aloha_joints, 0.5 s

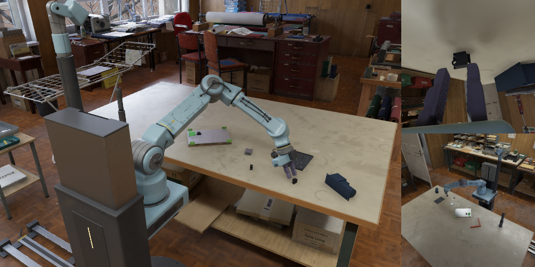R joints 7 62 -57 94 26 38 32, 454 -451 797, -17 -49 -86, 95 -32 0, 23. Torso joints 430. Base. Camera -694 -743 1543, 75 49 -44, 54 -84 -2
[0.115, 1.088, -0.995, 1.641, 0.453, 0.666, 0.567, 0.33, 0.430, 0.000, 0.000, 0.000]

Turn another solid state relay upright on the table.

[0.084, 1.158, -1.026, 1.650, 0.478, 0.587, 0.625, 0.33, 0.430, 0.000, 0.000, 0.000]
